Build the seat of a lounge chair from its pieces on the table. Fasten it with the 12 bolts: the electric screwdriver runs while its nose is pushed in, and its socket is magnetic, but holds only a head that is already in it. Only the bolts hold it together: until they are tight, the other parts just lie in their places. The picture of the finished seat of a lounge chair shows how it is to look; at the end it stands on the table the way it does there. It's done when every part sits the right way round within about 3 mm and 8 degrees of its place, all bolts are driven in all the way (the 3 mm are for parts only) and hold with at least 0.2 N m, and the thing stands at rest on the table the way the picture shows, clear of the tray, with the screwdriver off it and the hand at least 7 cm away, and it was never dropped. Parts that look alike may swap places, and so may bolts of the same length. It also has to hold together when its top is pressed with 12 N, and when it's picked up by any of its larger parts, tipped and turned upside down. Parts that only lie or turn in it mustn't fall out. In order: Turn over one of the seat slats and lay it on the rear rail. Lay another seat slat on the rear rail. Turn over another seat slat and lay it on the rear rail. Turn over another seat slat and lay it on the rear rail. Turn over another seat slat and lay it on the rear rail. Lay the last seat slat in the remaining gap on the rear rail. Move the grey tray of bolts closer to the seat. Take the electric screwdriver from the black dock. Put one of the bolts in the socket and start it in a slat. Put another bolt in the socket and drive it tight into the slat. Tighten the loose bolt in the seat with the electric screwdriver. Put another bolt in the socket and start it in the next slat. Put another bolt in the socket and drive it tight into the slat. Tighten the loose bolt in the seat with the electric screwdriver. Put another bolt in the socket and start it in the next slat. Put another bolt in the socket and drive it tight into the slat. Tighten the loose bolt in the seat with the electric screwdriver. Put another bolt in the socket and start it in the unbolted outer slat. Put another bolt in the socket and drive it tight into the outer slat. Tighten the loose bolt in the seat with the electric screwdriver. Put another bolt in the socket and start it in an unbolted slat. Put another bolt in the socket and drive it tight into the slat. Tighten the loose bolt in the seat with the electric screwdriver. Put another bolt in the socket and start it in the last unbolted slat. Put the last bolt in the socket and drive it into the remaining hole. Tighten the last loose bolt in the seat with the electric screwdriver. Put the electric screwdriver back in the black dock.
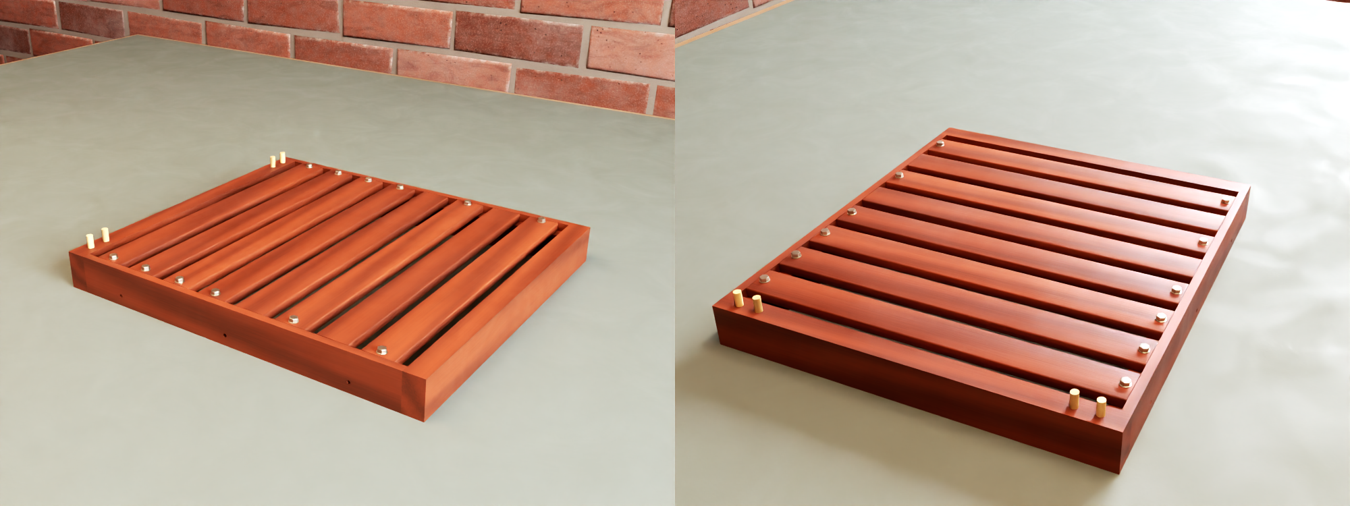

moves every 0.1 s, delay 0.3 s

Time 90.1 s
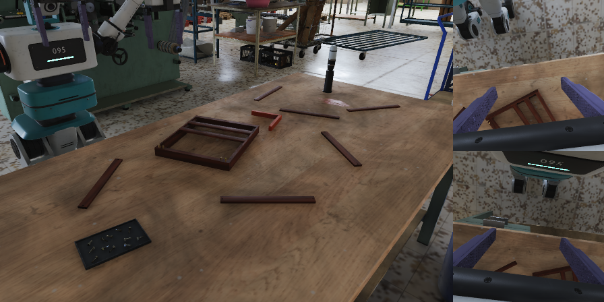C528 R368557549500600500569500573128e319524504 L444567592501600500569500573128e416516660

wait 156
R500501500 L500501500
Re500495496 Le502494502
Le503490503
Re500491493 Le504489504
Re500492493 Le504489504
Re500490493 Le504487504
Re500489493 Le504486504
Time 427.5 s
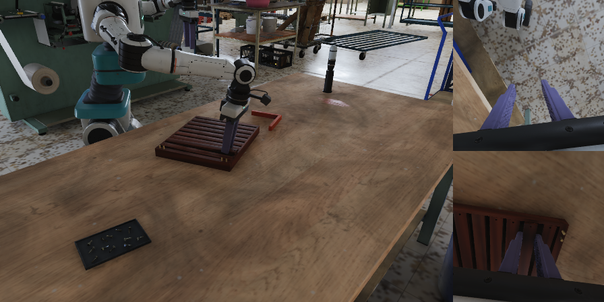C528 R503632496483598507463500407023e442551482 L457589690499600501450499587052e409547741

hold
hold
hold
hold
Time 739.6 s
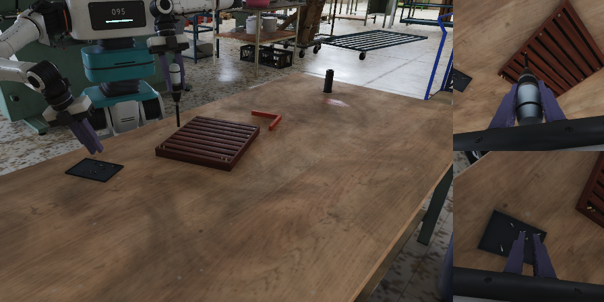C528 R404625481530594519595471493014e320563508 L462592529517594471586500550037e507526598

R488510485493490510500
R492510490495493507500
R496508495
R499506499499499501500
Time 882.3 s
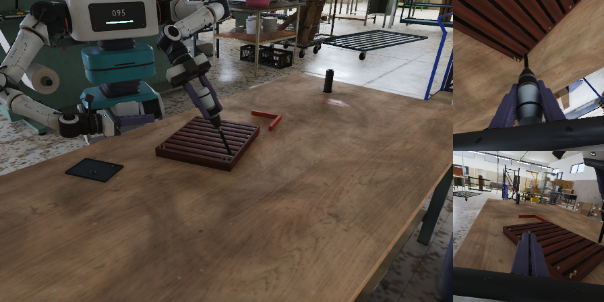C528 R440616525586510550550501413001e316589523 L494597489552575458581474552037e495532582

L464481514504500510500
L460486515504501512500
L458494517505500512500
L457503517505500512500
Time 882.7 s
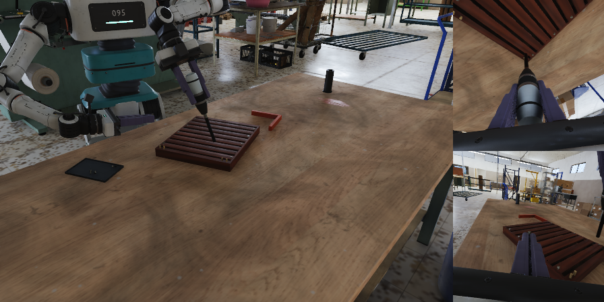C528 R440616525586510550550501413001e316589523 L483587494544581461583480552037e494527583

L459511515504500511500
L465516514504500510500
L472518511504500508500
L481517507502500506500
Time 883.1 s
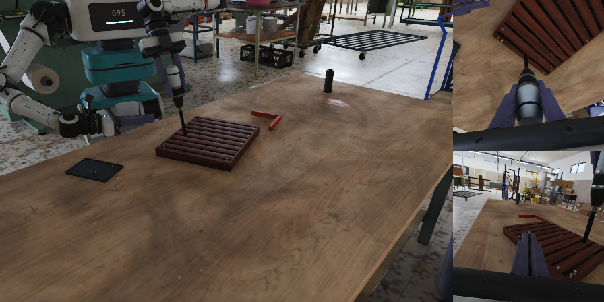C528 R440616525586510550550501413001e316589523 L464586501528590466586492550037e493525582

L488513505501500504500
L495507503
L498503501
hold
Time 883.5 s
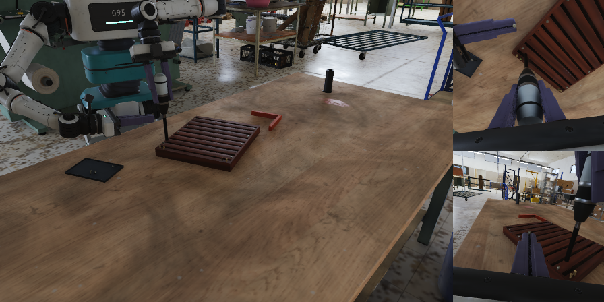C528 R440616525586510550550501413001e316589523 L454594505518594470586499550037e492530580

hold
hold
hold
hold
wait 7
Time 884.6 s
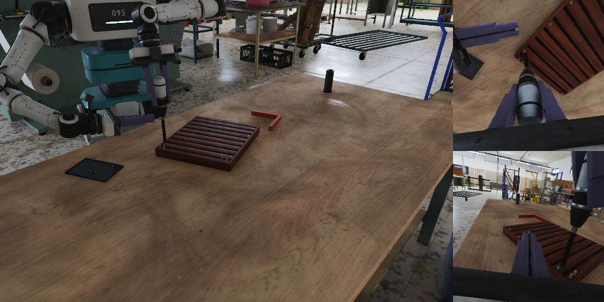C528 R440616525586510550550501413001e316589523 L453596505517594470586500550037e492531580

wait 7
L499499501
L498499502
L497498503
L497498505
L497499504
L498500502
L499500501
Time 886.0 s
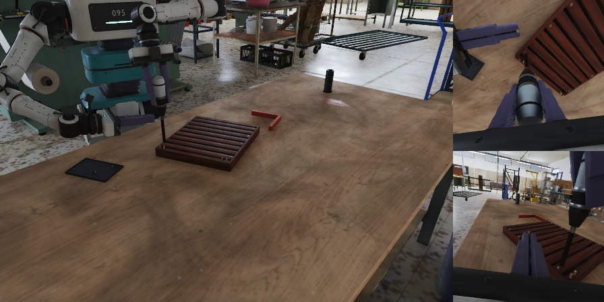C528 R440616525586510550550501413001e316589523 L452596506518594470586500550037e492531580

L500501501
hold
L500501500
L500501500
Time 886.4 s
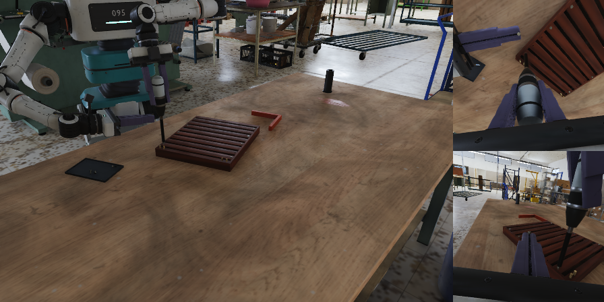C528 R440616525586510550550501413001e316589523 L451596507518594470586500550037e492531580

L500502500
L500502500
L500503500
L500504500
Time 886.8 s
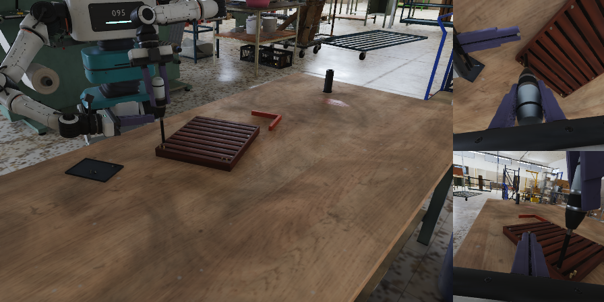C528 R440616525586510550550501413001e316589523 L451597507517594470586500550037e492531580

L500502500
L500503500
L500504500
L500503500
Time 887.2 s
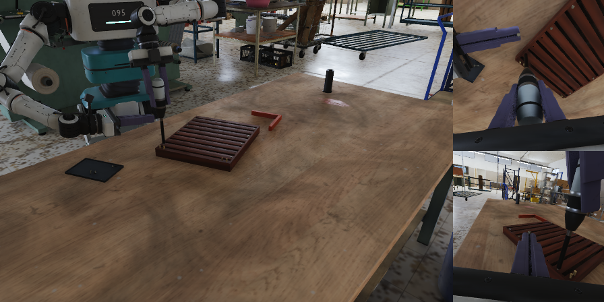C528 R440616525586510550550501413001e316589523 L451598507517594470586500550037e492532580

L500501500
L500499499
L500498499
hold
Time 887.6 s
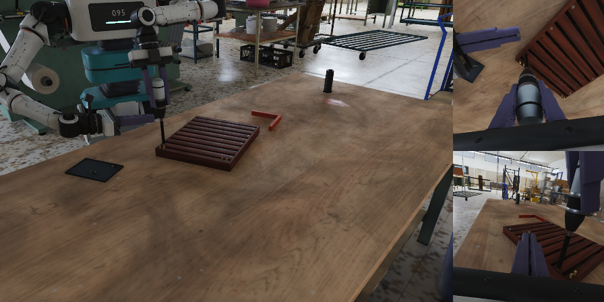C528 R440616525586510550550501413001e316589523 L451598507518594470586500550037e492532580

hold
hold
hold
hold
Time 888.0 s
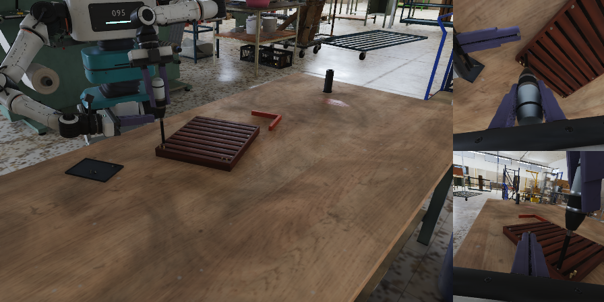C528 R440616525586510550550501413001e316589523 L451597507517594471586500550037e492532580

hold
hold
hold
hold
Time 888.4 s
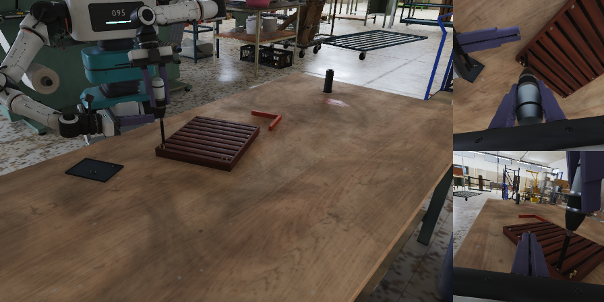C528 R440616525586510550550501413001e316589523 L451597507517594471586500550037e492532580

hold
hold
L500500500
L500502500
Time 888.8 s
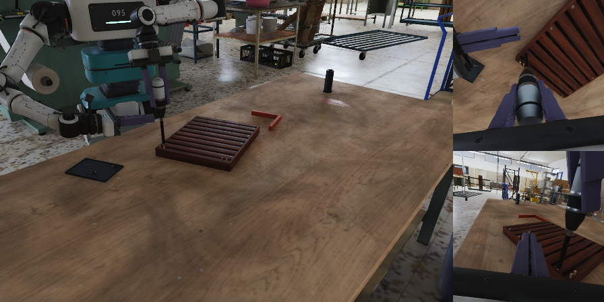C528 R440616525586510550550501413001e316589523 L451597507517594471586500550037e492532580

L500504500
L500506501
L500506501
L500506500
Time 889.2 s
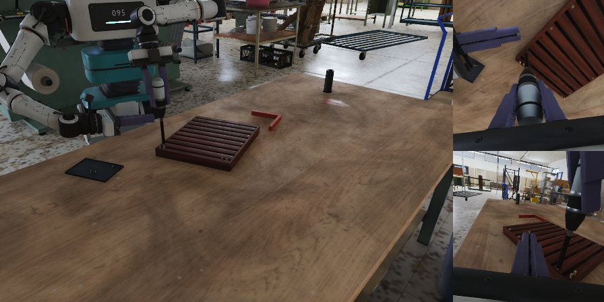C528 R440616525586510550550501413001e316589523 L451598507518594471586500550037e492532580

hold
hold
hold
hold
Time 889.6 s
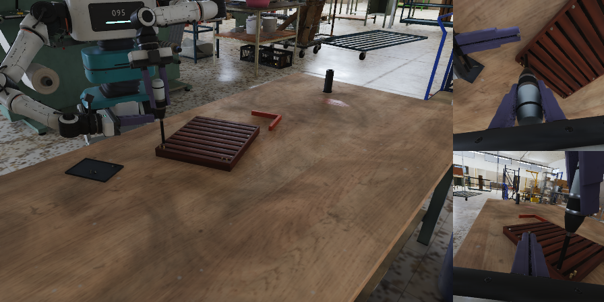C528 R440616525586510550550501413001e316589523 L451598507518594470586500550037e492532580

L500505500
hold
hold
hold
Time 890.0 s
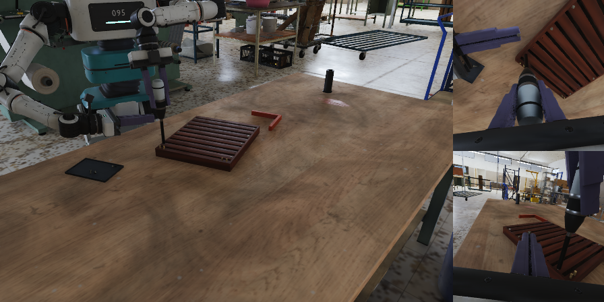C528 R440616525586510550550501413001e316589523 L451598507518594470586499550037e492532580

L500505500
hold
hold
L500505500
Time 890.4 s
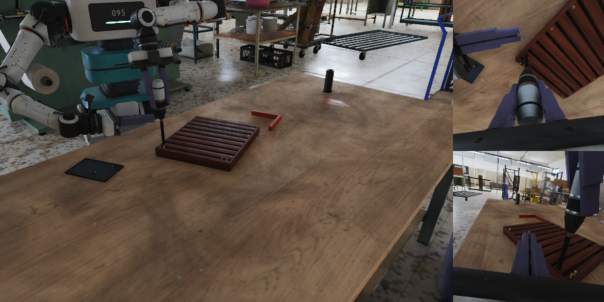C528 R440616525586510550550501413001e316589523 L451599507518594470586499550037e492532580

hold
hold
L500505500
hold
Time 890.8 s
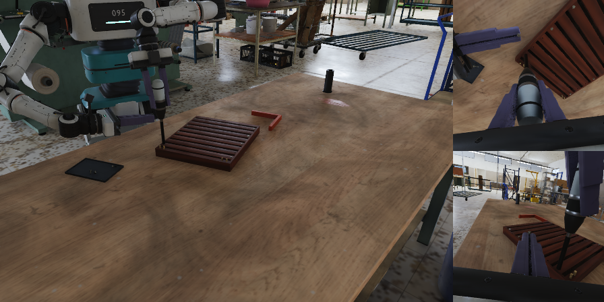C528 R440616525586510550550501413001e316589523 L451599507518594470586499550037e492532580

hold
L500505500
hold
hold
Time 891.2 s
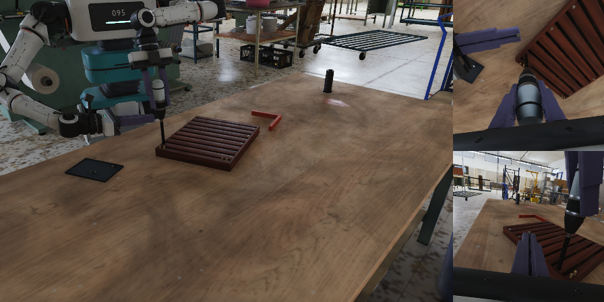C528 R440616525586510550550501413001e316589523 L451599507518594470586499550037e492533580

hold
hold
hold
hold
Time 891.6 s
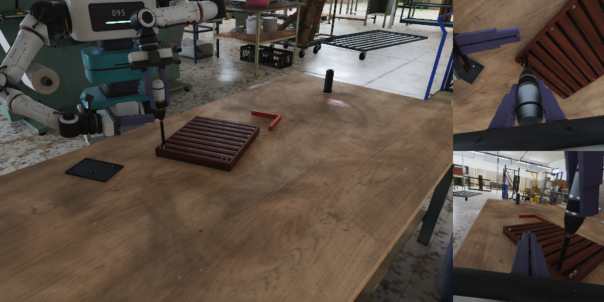C528 R440616525586510550550501413001e316589523 L451599507518594470586499550037e492533580

hold
hold
hold
hold
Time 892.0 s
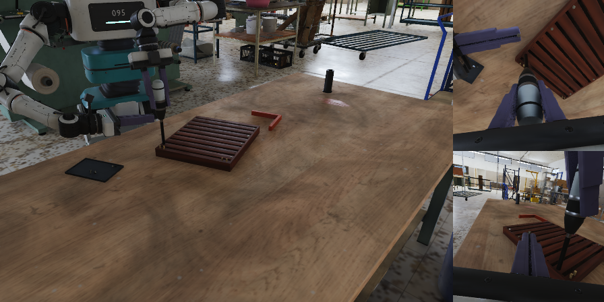C528 R440616525586510550550501413001e316589523 L451599507518594470586499550037e492533580

hold
hold
hold
hold
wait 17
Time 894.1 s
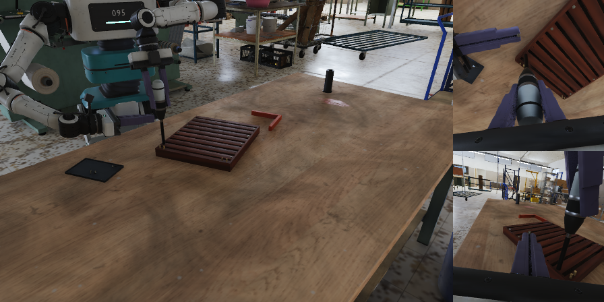C528 R440616525586510550550501413001e316589523 L451599507518594470586499550037e492533580

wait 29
L500504500
L500503500
L500502501499500500500
L500500503498500500500
L500499507495500500500
L500499511492500500500
L499500515488500499500
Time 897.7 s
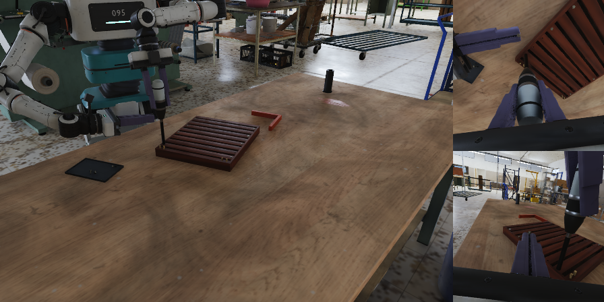C528 R440616525586510550550501413001e316589523 L451599507518594470586500550037e492532580

L499501518486500498500
L499502519485500498500
L499502519485500498500
L499501516487500498500
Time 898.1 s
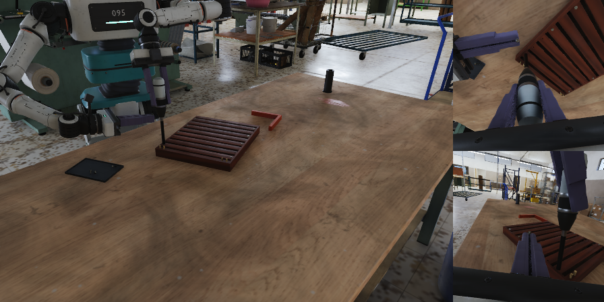C528 R440616525586510550550501413001e316589523 L451598511519589458586505550037e498532585

L499498513491500499500
L499494510495499500500
L498489507
L497482504503500500500
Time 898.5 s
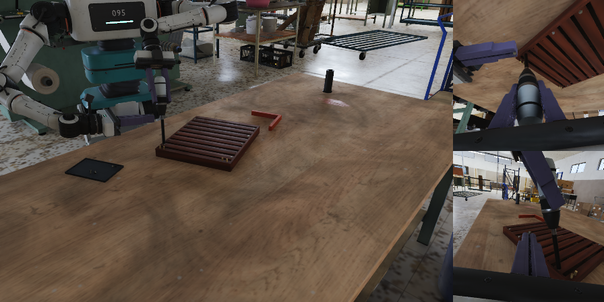C528 R440616525586510550550501413001e316589523 L450599519521576438587514547037e504535591

L495476503508500500500
L493469502512500500500
L491465503516500501500
L490467503517500502500
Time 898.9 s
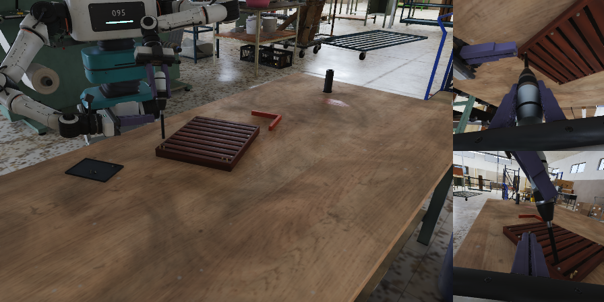C528 R440616525586510550550501413001e316589523 L449595522521575437587516548037e504533592

L489471503516500502500
L491478502513500502500
L493485502510500501500
L496493501505500500500
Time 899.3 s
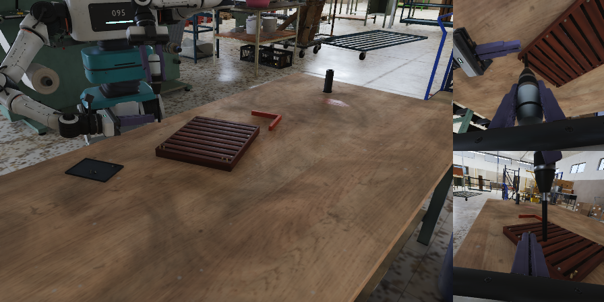C528 R440616525586510550550501413001e316589523 L446581524520587456586506550037e499523589

L498498500502500500500
L500500500
hold
hold
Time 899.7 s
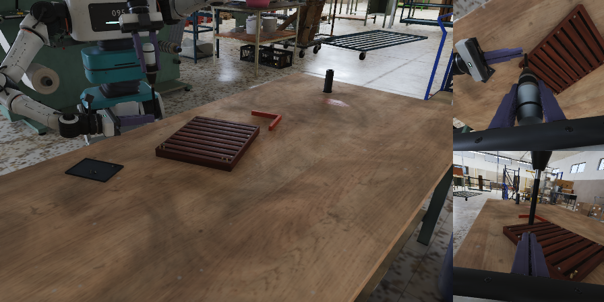C528 R440616525586510550550501413001e316589523 L443574524518594470586499550037e494518585

hold
hold
hold
hold
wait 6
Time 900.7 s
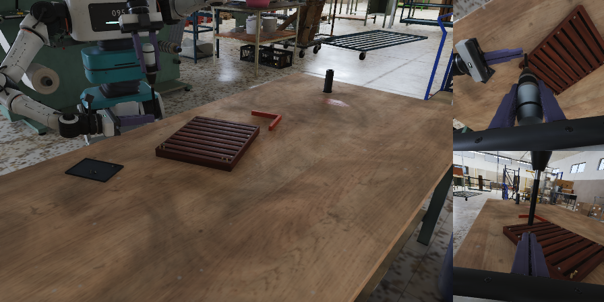C528 R440616525586510550550501413001e316589523 L443575524518594471586499550037e493519585

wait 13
L499500500
L497501499
L496502498
L495502497
L495503497
L497504499
L499505500
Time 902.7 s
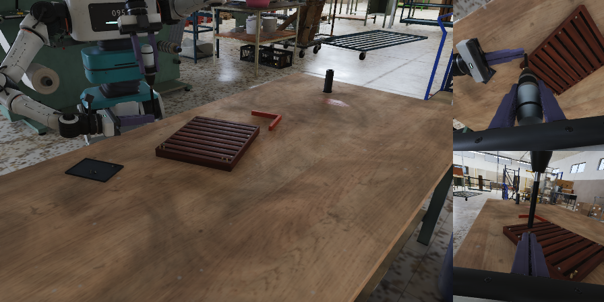C528 R440616525586510550550501413001e316589523 L441576524518594471586499550037e493519584

L500505500
L500506500
R500497501500500499500 L500507500
L500507500
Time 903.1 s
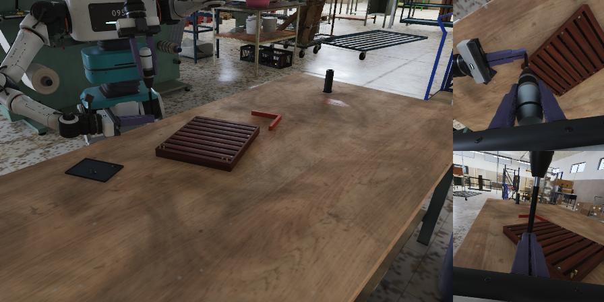C528 R440616525586511550550501413001e316589523 L440578523518594470586499551037e492520583

hold
L500503500499501500500
L501501500
R501496500 L501500500
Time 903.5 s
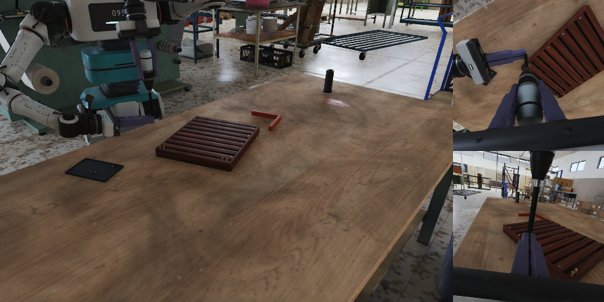C528 R439617525586512549550500413001e316589523 L440579523518594471586499551037e492521582

L500499500
L500499500
hold
hold
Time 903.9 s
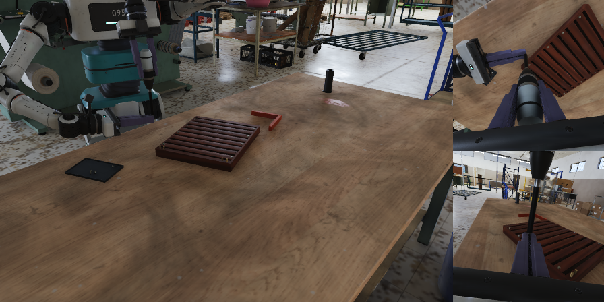C528 R440617525586511549550500413002e316589523 L440579523518594470586500550037e492521583

hold
hold
hold
hold
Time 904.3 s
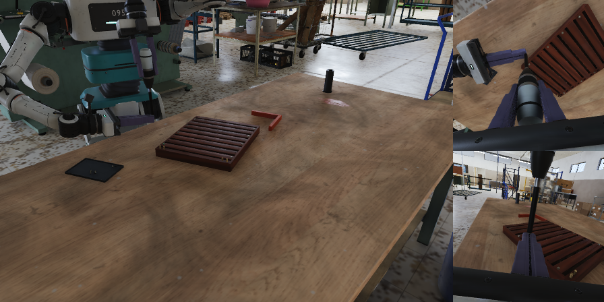C528 R440616525586511549550500413001e316589523 L440578523518594470587499550037e492520583

hold
hold
hold
hold
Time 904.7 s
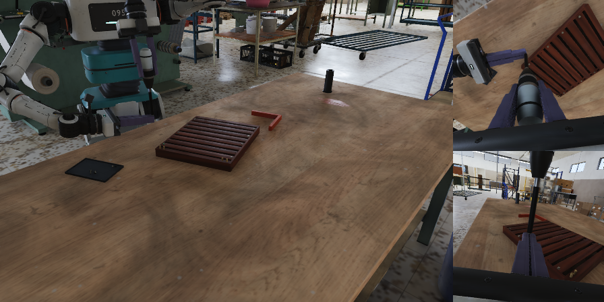C528 R440616525586511549550500413001e316589523 L440578523518594470587500550037e492520583

hold
L500500500
L500499500
L500497501
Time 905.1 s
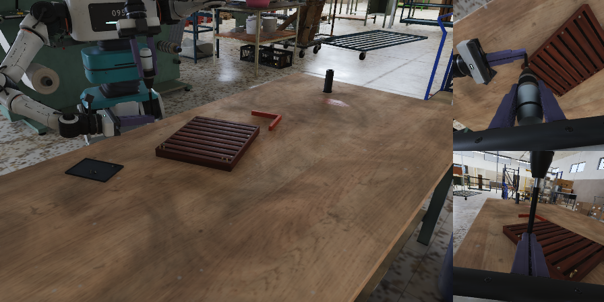C528 R440616525586510550550500413001e316589523 L440578523518594470587499550037e492520583

L501495501
R500500500500500499500 L502494501
L503494501
R499503500501500499500 L503493502
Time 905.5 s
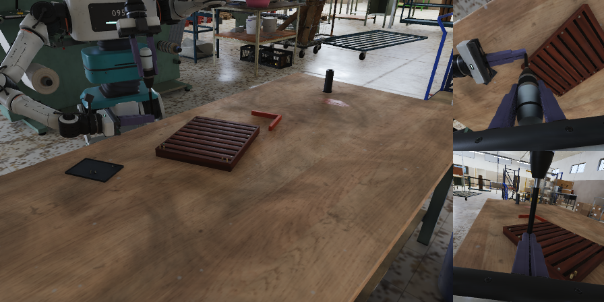C528 R440616525586510550550500413000e316589523 L441578523518594470587500550037e492520583

R498504500501500498500 L503493502
R499501500501500497500 L502496502
R500501500501501498500 L502498501501500500500
L502498501
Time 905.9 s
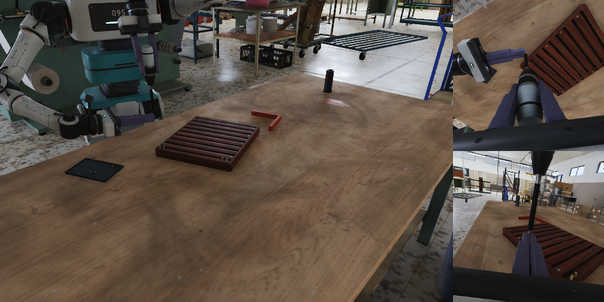C528 R440616525586508550550500413000e317590524 L442576524517594470587500550037e493519584

hold
hold
hold
hold
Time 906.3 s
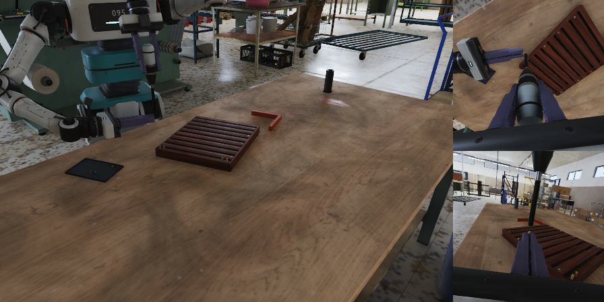C528 R440616525587505549549500413001e317591525 L443575524518594471587499550037e493519585

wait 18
L498500500
L496501499
L495502498
L495503497
L496504498
L498504499
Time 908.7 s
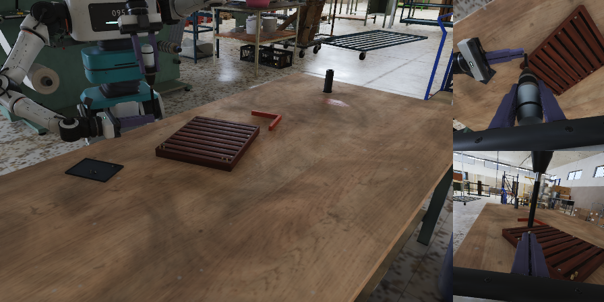C528 R440616525587505549549500413001e317591525 L442576524518594471587499550037e493519584

L499504500
L500505501
L500506501
L500507501
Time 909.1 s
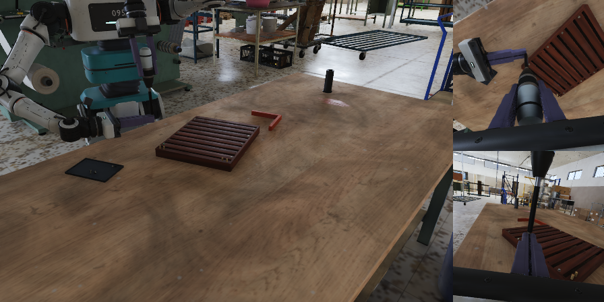C528 R440616525587505549549500413001e317591525 L440578523518594471587499550037e492520583

R501496500 L500506500
L500505500
hold
L500501501
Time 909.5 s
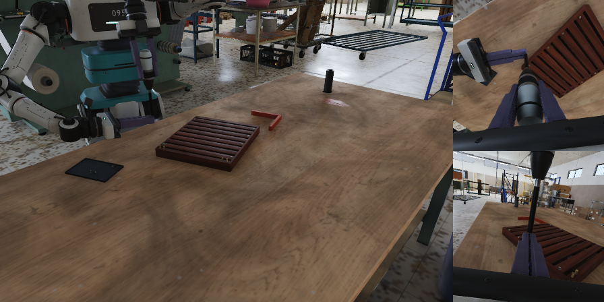C528 R440617525587506549549500413001e317591525 L440579523518594471586499550037e492521583

L500499501
R500497500501499499500 L500498501
R500498500 L500499501
hold
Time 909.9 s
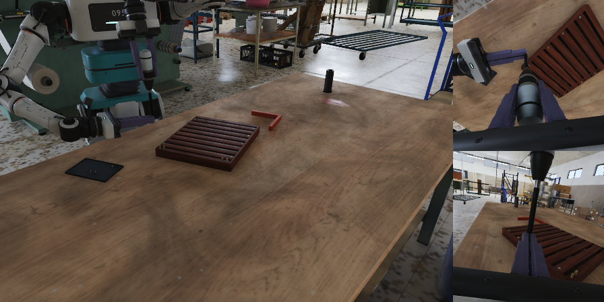C528 R440617525587506549549500413002e317591525 L440579523518594471586499550037e492521583

hold
hold
hold
hold
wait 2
